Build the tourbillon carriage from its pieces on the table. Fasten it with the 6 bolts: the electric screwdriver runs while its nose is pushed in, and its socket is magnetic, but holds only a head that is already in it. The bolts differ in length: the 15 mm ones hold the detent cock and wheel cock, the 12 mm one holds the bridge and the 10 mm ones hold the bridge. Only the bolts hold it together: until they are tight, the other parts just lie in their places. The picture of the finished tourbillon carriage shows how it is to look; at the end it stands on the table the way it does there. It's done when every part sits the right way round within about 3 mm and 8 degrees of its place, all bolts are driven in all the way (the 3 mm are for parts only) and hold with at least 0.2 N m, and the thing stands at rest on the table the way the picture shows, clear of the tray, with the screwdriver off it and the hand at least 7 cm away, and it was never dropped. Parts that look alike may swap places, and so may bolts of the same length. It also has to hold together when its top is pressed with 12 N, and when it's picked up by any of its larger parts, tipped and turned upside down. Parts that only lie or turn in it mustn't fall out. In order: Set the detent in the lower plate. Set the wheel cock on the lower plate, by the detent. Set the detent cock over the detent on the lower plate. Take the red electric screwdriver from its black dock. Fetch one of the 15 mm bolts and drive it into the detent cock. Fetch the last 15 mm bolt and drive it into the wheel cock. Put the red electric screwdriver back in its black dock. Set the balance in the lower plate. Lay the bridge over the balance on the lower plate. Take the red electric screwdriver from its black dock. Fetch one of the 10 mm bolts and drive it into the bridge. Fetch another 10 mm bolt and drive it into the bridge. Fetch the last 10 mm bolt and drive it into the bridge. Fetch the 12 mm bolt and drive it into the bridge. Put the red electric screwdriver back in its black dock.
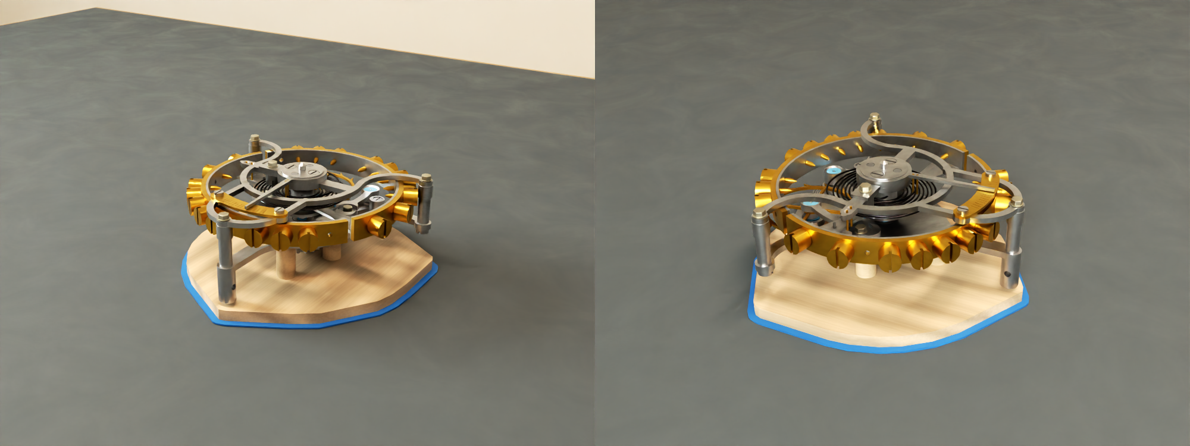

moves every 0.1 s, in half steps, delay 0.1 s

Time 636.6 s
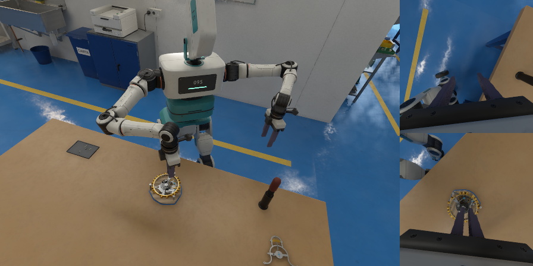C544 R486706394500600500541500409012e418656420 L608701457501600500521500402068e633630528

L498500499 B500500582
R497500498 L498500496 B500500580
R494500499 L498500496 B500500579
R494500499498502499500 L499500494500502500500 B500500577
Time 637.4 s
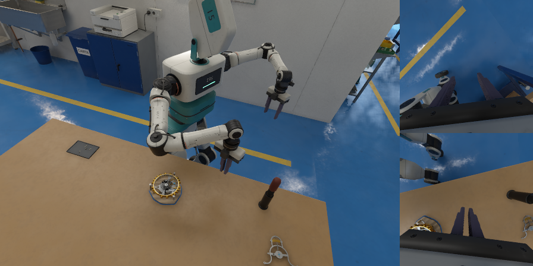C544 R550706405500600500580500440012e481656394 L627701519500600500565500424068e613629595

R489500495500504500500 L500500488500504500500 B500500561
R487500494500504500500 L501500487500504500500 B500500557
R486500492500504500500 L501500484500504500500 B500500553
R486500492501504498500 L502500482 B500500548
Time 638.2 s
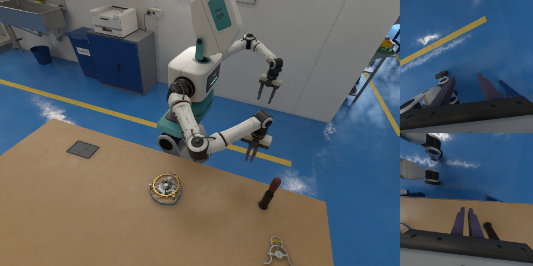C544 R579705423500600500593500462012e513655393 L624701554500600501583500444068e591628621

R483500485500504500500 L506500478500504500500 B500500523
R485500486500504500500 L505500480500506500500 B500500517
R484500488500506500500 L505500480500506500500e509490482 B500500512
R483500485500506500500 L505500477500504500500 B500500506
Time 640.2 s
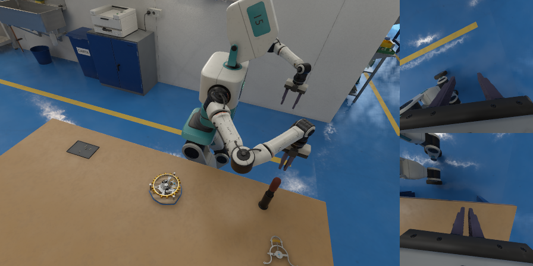C544 R618706411500600500592500462012e552655379 L663701541500600501582500443068e629626607

hold
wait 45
R499500497500502500506
R494500480500510500500
R488500458500520500519
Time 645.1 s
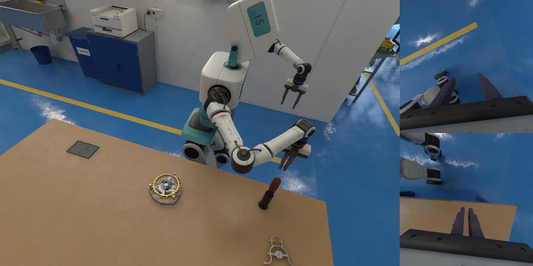C544 R618706410500600500592500460012e551655378 L663701541500600501582500443068e629626607

R482500442498534499500
R480502434498548499514
R480502434498556499500
R480504434498558499514
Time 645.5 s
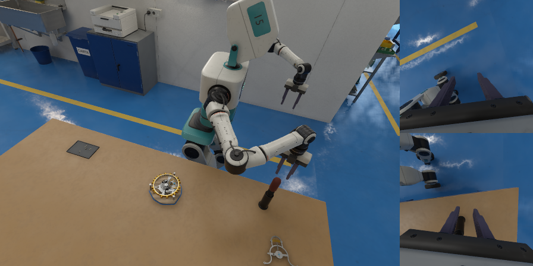C544 R614706397500600499576499435044e542653376 L663701541500600501582500443068e629626607

R482506435498558499500
R482506435498558499513
R480504436497556498500
R480504436497556498514
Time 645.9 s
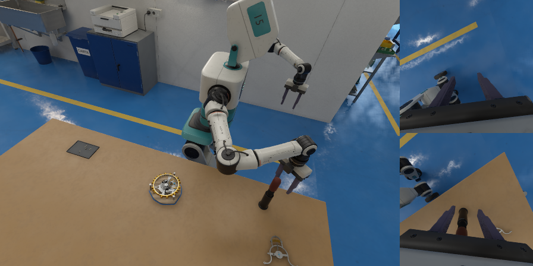C544 R609707382500600498540498408071e535652375 L663701541500600501582500443068e629626607

R482506437498558499500
R482506437499558497513
R482506437498556496500
R480508436497556498500
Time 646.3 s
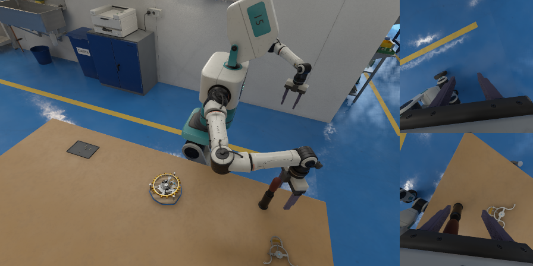C544 R605708368501600497496497400098e530651374 L663701541500600501582500443068e629626607

R480508436497556498500
R480508436498556496500
R482508437498556496500
R482510437498556496505
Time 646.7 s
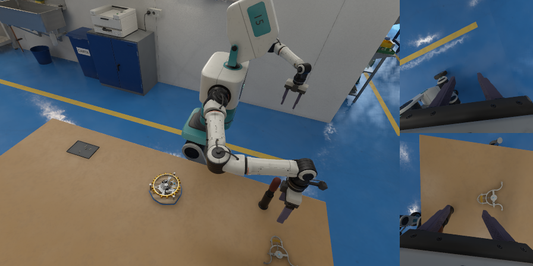C544 R601710354501600495454496411098e527650374 L663701541500600501582500443068e629626607

R482512437498558496500
R482514437498558496500
R482516437498556496500
R483518440499556494505
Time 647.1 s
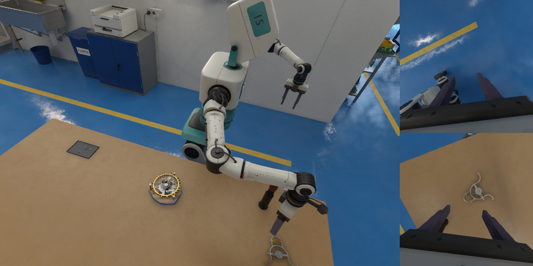C544 R597713340501600494420497440103e528651374 L663701541500600501582500443068e629626607

R483524443499556494497
R482528445498556496500
R484536446498556496500
R485544451498556496507
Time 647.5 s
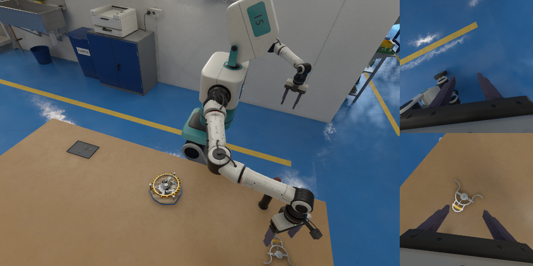C544 R593719327502600493402500480100e530653375 L663701541500600501582500443068e629626607

R488554462498546496500
R492558471498534496500
R496548483499520497500
R499534494
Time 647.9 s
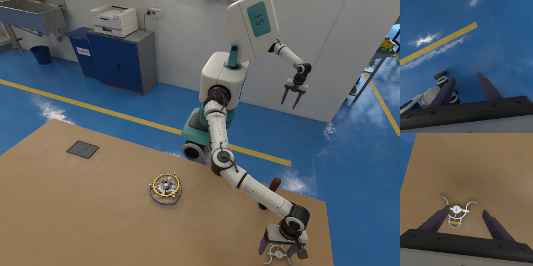C544 R591730319502600492401503512100e534657375 L663701541500600501582500443068e629626607

R501520498
R500512500
R500506500
hold
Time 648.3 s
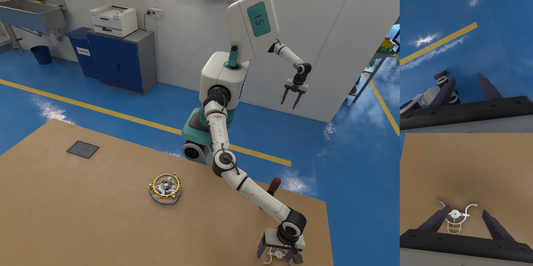C544 R591735319502600492401503513100e535658376 L663701541500600501582500443068e629626607

hold
hold
R500500500
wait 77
R500486500
R500466500
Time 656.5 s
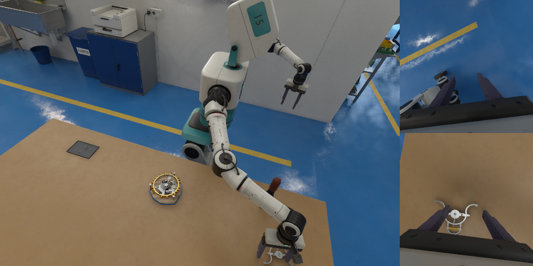C544 R591734319502600492401503513100e534658376 L663701541500600501582500443068e629626607

R509454505
R519452514500498500500
R528470520499496502500
R533496518499496502500e518496502
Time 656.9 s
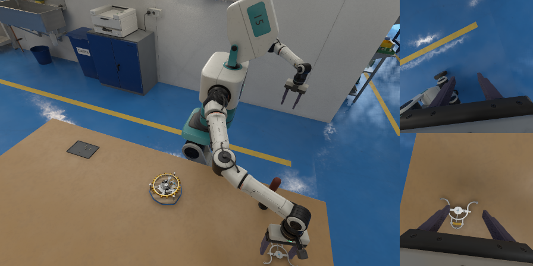C544 R593726321502600492401503512100e534656375 L663701541500600501582500443068e629626607

R528524515500496500500
R517540506
R506542501500498500500
R501532498
